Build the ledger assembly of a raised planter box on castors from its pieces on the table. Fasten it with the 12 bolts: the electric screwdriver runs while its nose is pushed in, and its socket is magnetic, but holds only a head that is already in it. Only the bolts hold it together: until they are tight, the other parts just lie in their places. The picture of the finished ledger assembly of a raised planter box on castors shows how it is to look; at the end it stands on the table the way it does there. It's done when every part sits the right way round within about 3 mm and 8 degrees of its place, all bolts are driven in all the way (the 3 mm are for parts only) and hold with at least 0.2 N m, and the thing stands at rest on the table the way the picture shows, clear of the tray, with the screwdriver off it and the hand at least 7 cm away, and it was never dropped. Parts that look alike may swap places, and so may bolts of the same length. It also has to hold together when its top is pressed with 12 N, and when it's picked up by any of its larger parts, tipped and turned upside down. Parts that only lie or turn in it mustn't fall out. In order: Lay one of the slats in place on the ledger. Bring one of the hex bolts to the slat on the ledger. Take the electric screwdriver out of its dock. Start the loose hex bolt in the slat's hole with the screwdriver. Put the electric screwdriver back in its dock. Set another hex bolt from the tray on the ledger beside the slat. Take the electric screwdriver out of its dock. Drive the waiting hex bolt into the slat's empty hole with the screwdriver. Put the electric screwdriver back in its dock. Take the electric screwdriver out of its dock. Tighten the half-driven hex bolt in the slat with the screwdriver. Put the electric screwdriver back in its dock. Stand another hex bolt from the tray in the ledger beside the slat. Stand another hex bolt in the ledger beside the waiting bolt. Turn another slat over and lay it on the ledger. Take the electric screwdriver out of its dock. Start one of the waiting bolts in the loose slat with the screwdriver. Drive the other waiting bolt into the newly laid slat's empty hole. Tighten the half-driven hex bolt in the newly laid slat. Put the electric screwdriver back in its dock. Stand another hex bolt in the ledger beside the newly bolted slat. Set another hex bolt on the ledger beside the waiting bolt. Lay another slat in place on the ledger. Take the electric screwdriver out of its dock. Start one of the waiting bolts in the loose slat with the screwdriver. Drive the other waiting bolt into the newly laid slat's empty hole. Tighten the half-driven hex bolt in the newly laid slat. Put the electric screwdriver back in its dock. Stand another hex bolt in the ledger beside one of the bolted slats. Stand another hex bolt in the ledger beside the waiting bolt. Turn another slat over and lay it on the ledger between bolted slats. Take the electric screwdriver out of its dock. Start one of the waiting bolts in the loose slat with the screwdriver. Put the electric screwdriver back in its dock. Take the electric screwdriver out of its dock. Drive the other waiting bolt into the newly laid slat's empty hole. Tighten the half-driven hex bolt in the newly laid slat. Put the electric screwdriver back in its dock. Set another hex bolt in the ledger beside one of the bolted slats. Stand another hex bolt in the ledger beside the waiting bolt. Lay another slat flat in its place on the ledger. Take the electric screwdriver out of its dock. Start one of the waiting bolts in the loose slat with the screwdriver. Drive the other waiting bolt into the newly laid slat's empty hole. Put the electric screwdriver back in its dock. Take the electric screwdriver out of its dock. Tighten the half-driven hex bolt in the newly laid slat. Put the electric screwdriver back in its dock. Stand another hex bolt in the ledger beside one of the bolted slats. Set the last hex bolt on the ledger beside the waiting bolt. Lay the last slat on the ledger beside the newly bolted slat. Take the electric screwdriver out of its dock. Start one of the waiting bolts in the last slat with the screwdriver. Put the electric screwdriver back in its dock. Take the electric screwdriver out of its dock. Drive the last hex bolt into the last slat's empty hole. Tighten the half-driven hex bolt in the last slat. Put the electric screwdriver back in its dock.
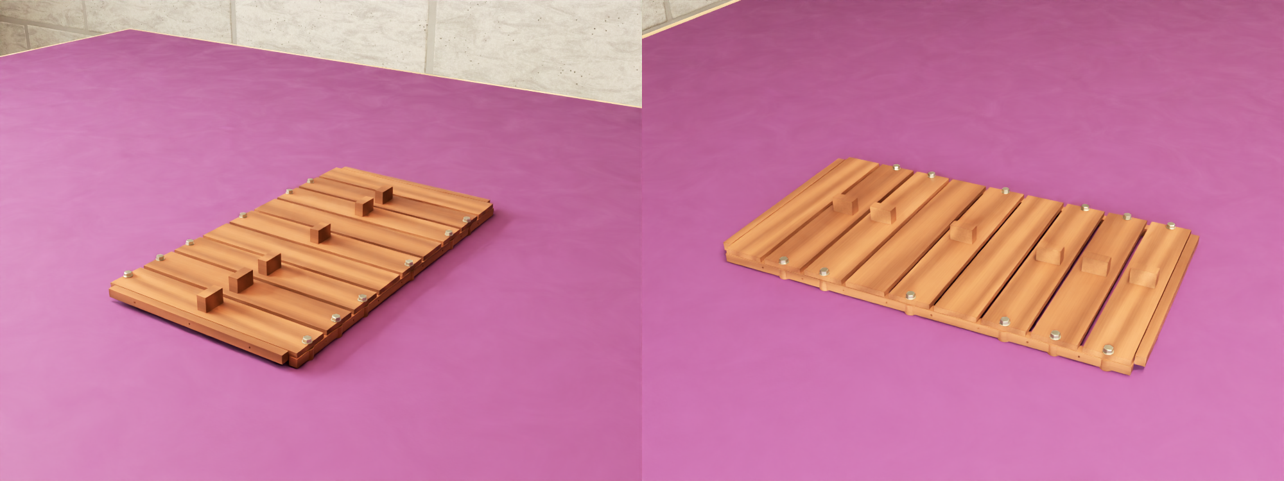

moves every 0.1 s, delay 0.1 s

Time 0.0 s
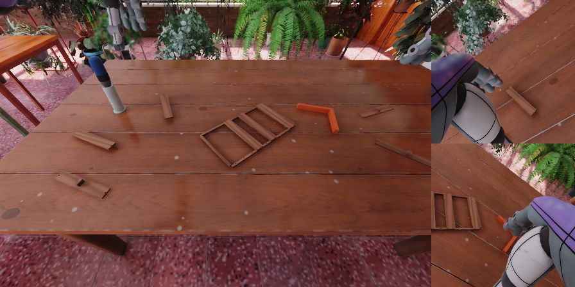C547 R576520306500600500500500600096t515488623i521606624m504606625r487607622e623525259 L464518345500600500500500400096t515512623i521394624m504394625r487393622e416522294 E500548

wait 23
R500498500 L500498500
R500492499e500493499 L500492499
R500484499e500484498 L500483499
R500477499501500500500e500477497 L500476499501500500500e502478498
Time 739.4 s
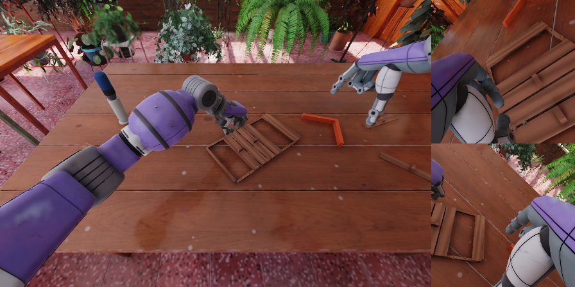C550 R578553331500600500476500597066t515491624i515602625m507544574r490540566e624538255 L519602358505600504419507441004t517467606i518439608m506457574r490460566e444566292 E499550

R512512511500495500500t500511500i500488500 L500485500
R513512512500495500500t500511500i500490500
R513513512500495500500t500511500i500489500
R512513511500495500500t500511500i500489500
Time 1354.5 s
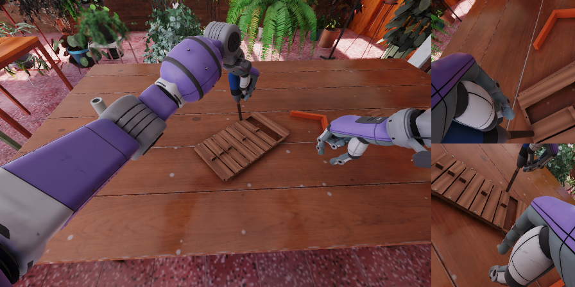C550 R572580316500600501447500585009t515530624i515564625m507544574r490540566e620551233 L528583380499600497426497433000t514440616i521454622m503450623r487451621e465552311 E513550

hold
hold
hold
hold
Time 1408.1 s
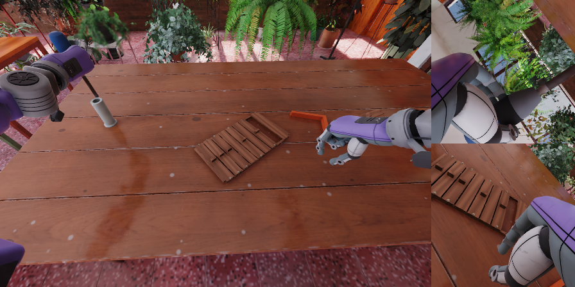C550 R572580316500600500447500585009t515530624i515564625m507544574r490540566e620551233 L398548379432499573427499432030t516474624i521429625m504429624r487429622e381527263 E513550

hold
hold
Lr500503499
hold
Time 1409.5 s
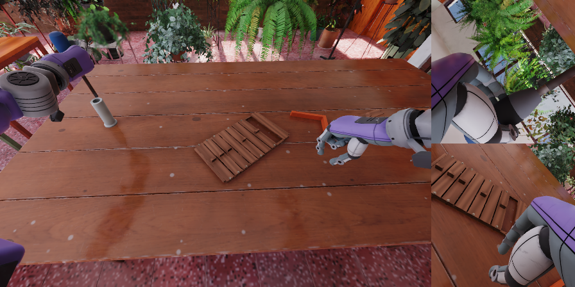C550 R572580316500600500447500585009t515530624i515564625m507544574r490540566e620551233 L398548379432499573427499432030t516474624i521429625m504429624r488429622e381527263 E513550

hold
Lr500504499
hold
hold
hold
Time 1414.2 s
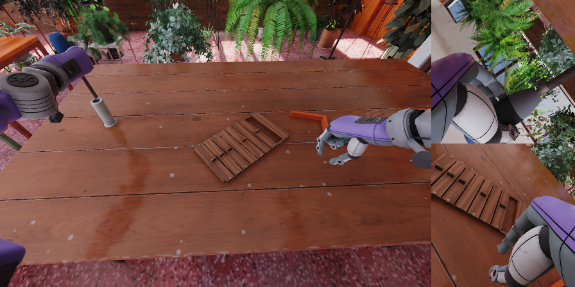C550 R572580316500600500447500585009t515530624i515564625m507544574r490540566e620551233 L398548379432500573427499432030t516474624i521429625m504429624r487429622e380526263 E513550

L499505498
L500504500
L500499500
hold
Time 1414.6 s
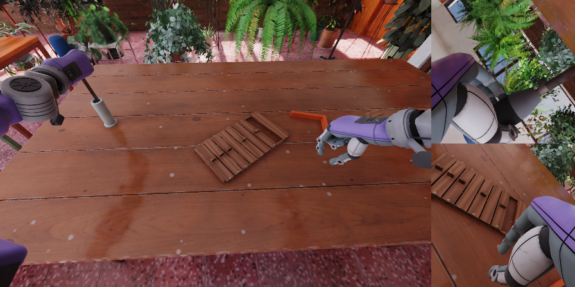C550 R572580316500600501447500585009t515530624i515564625m507544574r490540566e620551233 L398550378432499573427499432030t515474624i521429625m504429624r487429622e380526263 E513550

hold
hold
hold
hold
hold
hold
hold
hold
hold
hold
Lt500474491
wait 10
Lt501474491
hold
hold
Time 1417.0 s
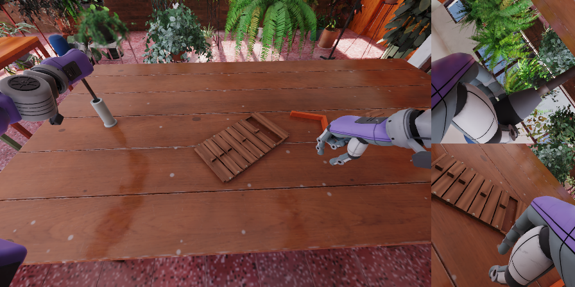C550 R572580316500600500447500585009t515530624i515564625m507544574r490540566e620551233 L398549378432499573427499432030t515474624i521429625m504429624r487429622e380526263 E513550

Lt500474491
hold
hold
hold
hold
hold
hold
hold
hold
hold
hold
Lr501503499
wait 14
L501499499r500502500
L502498498
L502498496r500503500
L502499495t501474491
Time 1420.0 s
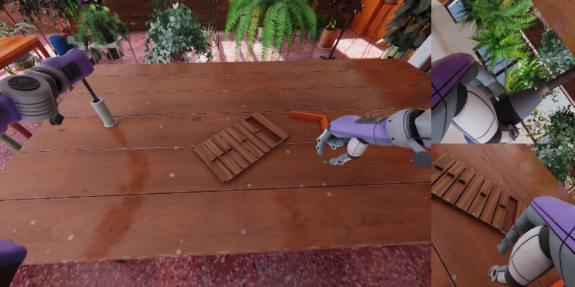C550 R572580316500600500447500585009t515530624i515564625m507544574r490540566e620551233 L398549378432499573427499432030t516474624i521429625m504429625r488428622e380526262 E513550

hold
L501499499r500504499
hold
Lt500474491
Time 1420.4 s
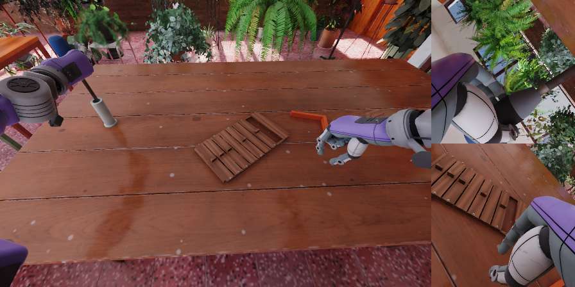C550 R572580316500600500447500585009t515530624i515564625m507544574r490540566e620551233 L399549377432500573427498432030t516474624i521429625m504429624r488429622e380525262 E513550

hold
L500500499
L499502499
L499504499
L500505500
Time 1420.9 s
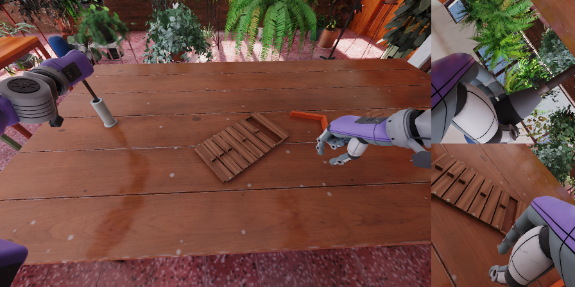C550 R572580316500600500447500585009t515530624i515564625m507544574r490540566e620551233 L399549376432500573427499432030t516474624i521429625m504429624r488429622e380524262 E513550

L500506500
L500506500
L501505499
L501505499
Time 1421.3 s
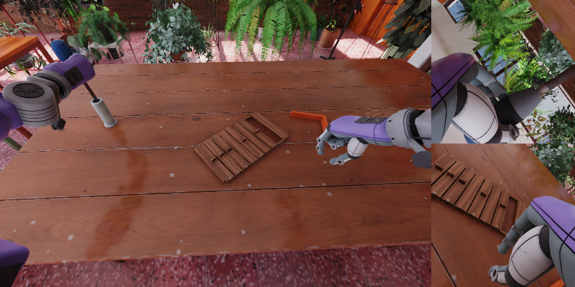C550 R572580316500600500447500585009t515530624i515564625m507544574r490540566e620551233 L398552376432499573427499432030t516474624i521429625m504429624r488429622e380526262 E513550

L501506500
L500505500
L500503500
L500501500
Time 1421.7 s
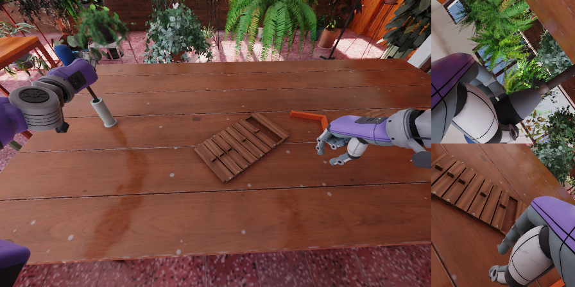C550 R572580316500600500447500585009t515530624i515564625m507544574r490540566e620551233 L399555376432500573427499432030t516474624i521429625m504429624r488429622e380527263 E513550

Lt499474491
hold
hold
L500500500
L500505500
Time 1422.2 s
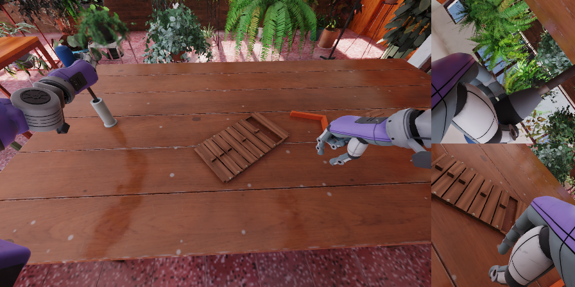C550 R572580316500600500447500585009t515530624i515564625m507544574r490540566e620551233 L399555376432499573427499432030t516474624i521429625m504429624r488429622e380528263 E513550

L499512500
L499516500
L500516500
L501515500
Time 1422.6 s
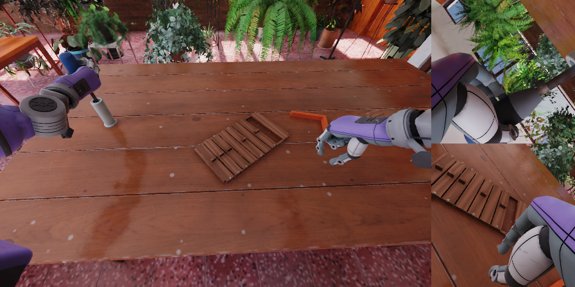C550 R572580316500600500447500585009t515530624i515564625m507544574r490540566e620551233 L398561377432499573427499432030t516474624i521429625m504429624r488429622e381530263 E513550

L501515500
L500515499
L500514499
L500509500
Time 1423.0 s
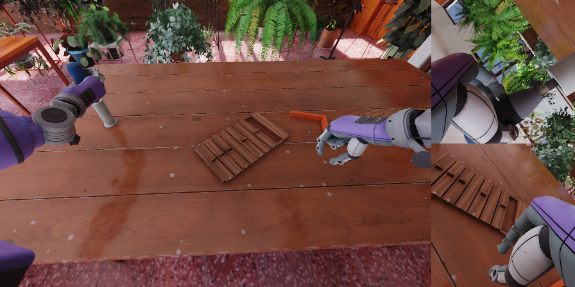C550 R572580316500600500447500585009t515530624i515564625m507544574r490540566e620551233 L398567376432499573427499432030t516474624i521429625m504429624r488429622e382535264 E513550

hold
hold
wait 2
L500500500
L500502500
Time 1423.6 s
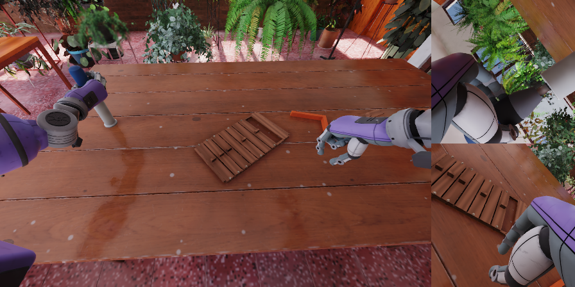C550 R572580316500600500447500585009t515530624i515564625m507544574r490540566e620551233 L399569377432499573427499432030t516474624i521429625m504429624r488429622e382536264 E513550

L501504499
L500505499
L500505500
L499504500
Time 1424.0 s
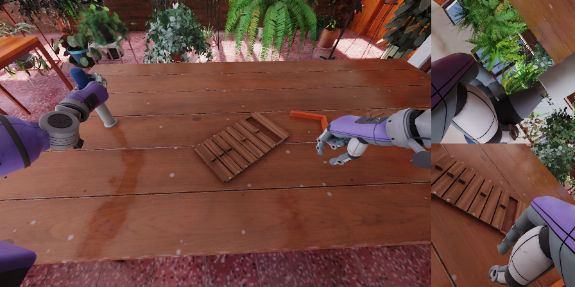C550 R572580316500600500447500585009t515530624i515564625m507544574r490540566e620551233 L399571376432499573427499432030t516474624i521429625m504429624r488429622e382537264 E513550

L500504500
L500505499
L501505499
L500505500
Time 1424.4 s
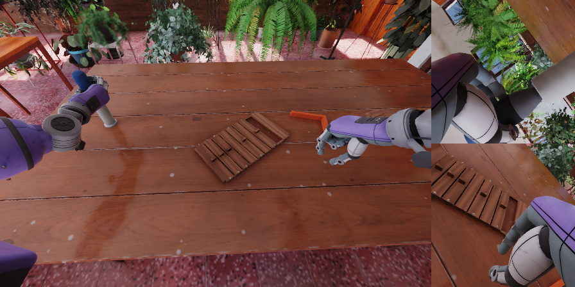C550 R572580316500600500447500585009t515530624i515564625m507544574r490540566e620551233 L398573377432499573427499432030t516474624i521429625m504429624r488429622e383539265 E513550

L500505500r500503500
L500505499
L500506499
L500498499
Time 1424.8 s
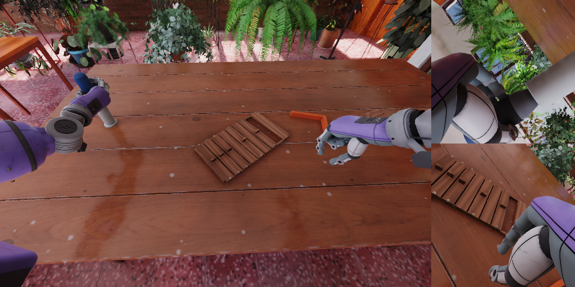C550 R572580316500600500447500585009t515530624i515564625m507544574r490540566e620551233 L398575377432499573427499432030t515474624i521429625m504429625r488429623e383540265 E513550

L501497499r501504499
Lr501505499
Lr500504499
hold
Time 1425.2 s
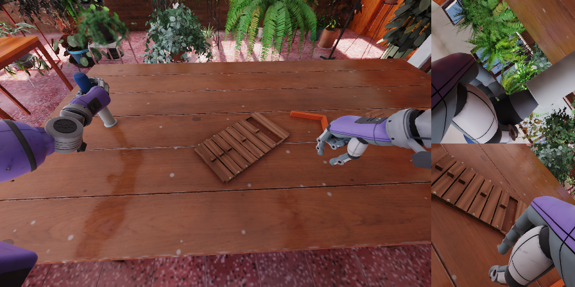C550 R572580316500600500447500585009t515530624i515564625m507544574r490540566e620551233 L398574377432499573427499432030t515474624i521429625m504429625r488429622e383540265 E513550

hold
L500500499t500483495i500511497m500505498r500502500
Lt500496499i500503499m500501499r500501500
Lt500501500i500499500m500499500r500499500
Lt500501500i500499500m500499500r500498500
Lm500499500
Lt499501500i500499500m500499500r500498500
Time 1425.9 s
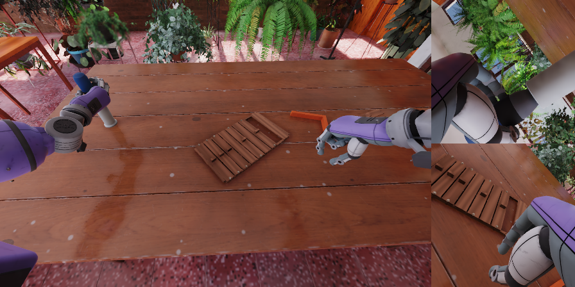C550 R572580316500600500447500585009t515530624i515564625m507544574r490540566e620551233 L398574377432499573427499432034t516476624i521427625m504427625r488427623e383540265 E513550

Lt499507500i500495500m500494500r500494500
Lt499511500i500492500m500492501r500493499
Lt500509500i500494500
Lt500504500i500499500m500499500r500498499
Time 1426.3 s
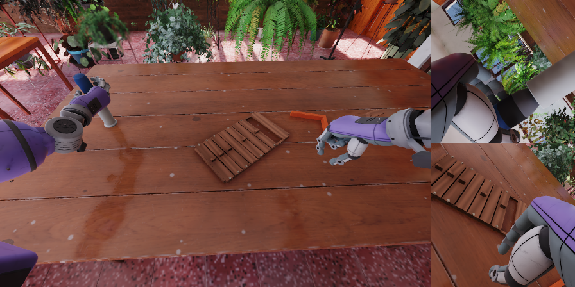C550 R572580316500600501447500585009t515530624i515564625m507544574r490540566e620551233 L398574377432499573427499432045t515482624i521422625m504422625r487422622e383540265 E513550

Lt500503500i500499500m500499500r500497500
Lt500507500i500494500m500494500r500493500
hold
hold
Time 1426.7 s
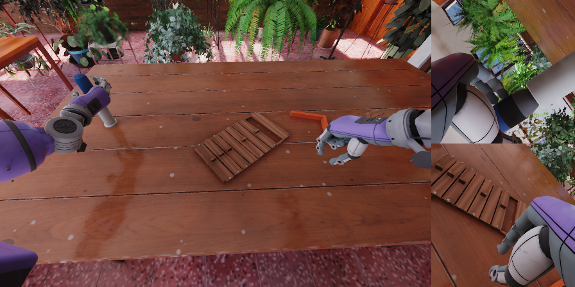C550 R572580316500600501447500585009t515530624i515564625m507544574r490540566e620551233 L398574377432499573427499432059t515490624i521416626m504416625r487415622e383540265 E513550

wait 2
Lt500503500i500497500m500497500r500497500
hold
Li500498500m500498500
hold
L502500498
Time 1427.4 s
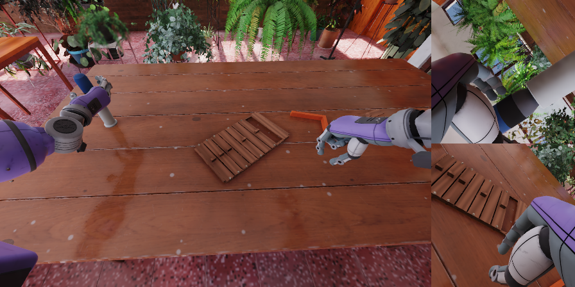C550 R572580316500600501447500585009t515530624i515564625m507544574r490540566e620551233 L398574377432499573427499432070t515495624i521411626m504411625r487410622e383540265 E513550

L507499492
L512499487
L515500485
L516501485
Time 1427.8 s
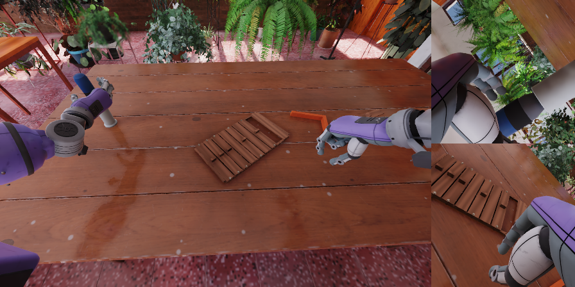C550 R572580316500600501447500585009t515530624i515564625m507544574r490540566e620551233 L402574373432499574426499432070t515495624i521411626m504411625r487410622e382538264 E513550

L515501485499500500500
L514500485
L513500485
L511501488
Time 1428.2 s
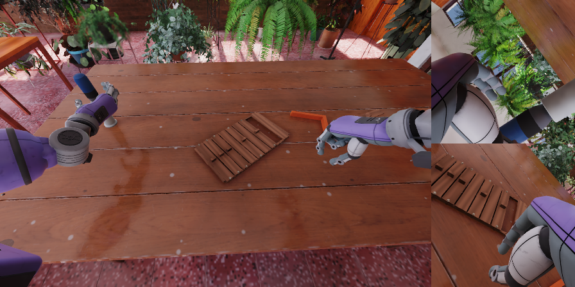C550 R572580316500600500447500585009t515530624i515564625m507544574r490540566e620551233 L408574367432500574426498432070t515495624i521411626m504411625r487410622e382537263 E513550

L506500493
L502500498
hold
hold
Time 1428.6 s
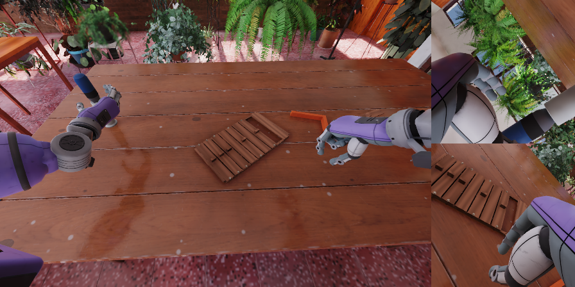C550 R572580316500600501447500585009t515530624i515564625m507544574r490540566e620551233 L411574364432500574426498432070t515495624i521411626m504411625r487410622e381536263 E513550

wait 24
L500498500
L500491499500500498500
L501485497499498496500t500499500r500502500
L501486494496496491500t500494500i500503500m500502500
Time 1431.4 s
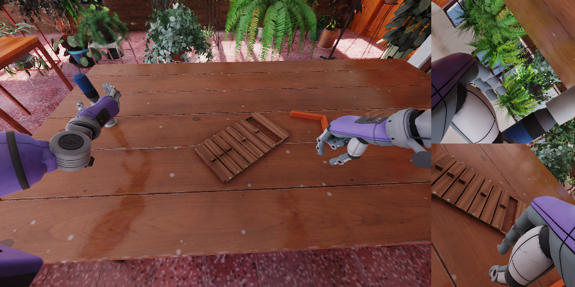C550 R572580316500600500447500585009t515530624i515564625m507544574r490540566e620551233 L411573363432501574426499432070t515495624i521411626m504411625r487410622e381535263 E513550

L502490492494494487500t501487500i500506500m500504500r500503500
L502490491494493485500t501478499i499512500m500507500
L502491491494492484500t501482498i500511499m500507499r500503500
L502490491493492483500t499508500i500499500m500501500
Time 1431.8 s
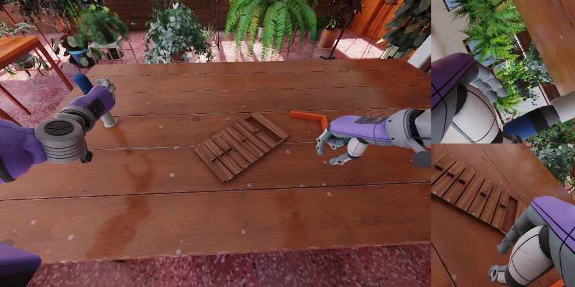C550 R572580316500600501447500585009t515530624i515564625m507544574r490540566e620551233 L411569361429515569431505427058t515487624i521415626m504413625r487413622e380529262 E513550

L502490492493493484500t499514501i500495500m500499500r500502500
L501491494494493484500
L499492495494492484500r500501500
L498492498494492484500
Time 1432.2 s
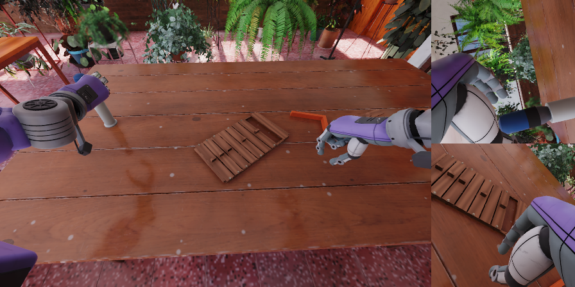C550 R572580316500600501447500585009t515530624i515564625m507544574r490540566e620551233 L412566357428539558442513419056t515487625i521418625m504416625r487415622e380523262 E513550

L498492500493493485500
L497492502493493484500
L495491504494493484500
L494491507494493484500
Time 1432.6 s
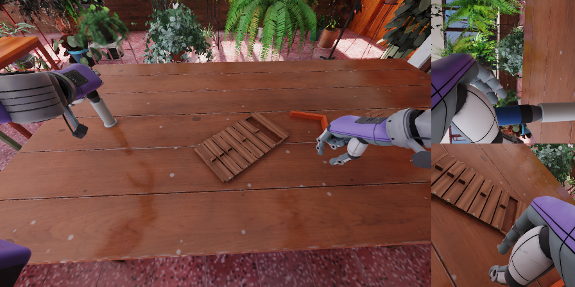C550 R572580316500600501447500585009t515530624i515564625m507544574r490540566e620551233 L411563356435563543457517411058t515490625i521417625m504416625r487416622e380520261 E513550

L493492510494493484500
L492492513493493484500
L491492515493493484500
L491492516494492484500
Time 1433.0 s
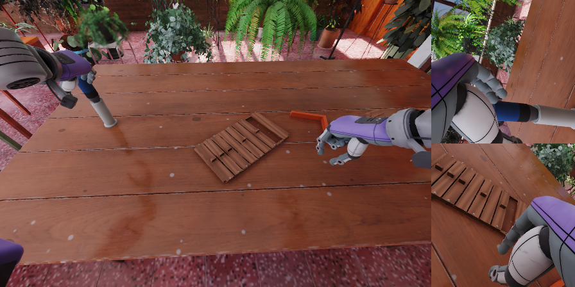C550 R572580316500600501447500585009t515530624i515564625m507544574r490540566e620551233 L408560359448580530471517406058t515490625i521417625m504416625r487416622e380522262 E513550

L490492517494492485500
L488492520494492484500e512525522
L487492522494493484500
L487493523494493485500
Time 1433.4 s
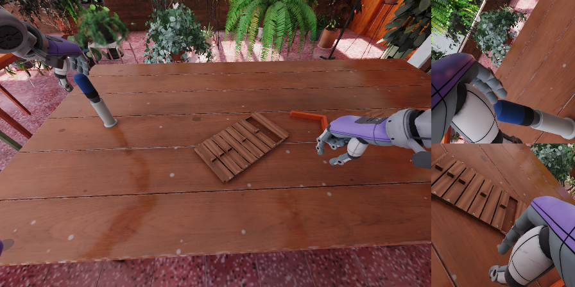C550 R572580316500600501447500585009t515530624i515564625m507544574r490540566e620551233 L405557366467593517486513402058t515490625i521417625m504416625r487416622e384534270 E513550

L488494522494493485500
L488493522494493485500
L489494520495493487500
L492495516496494490500
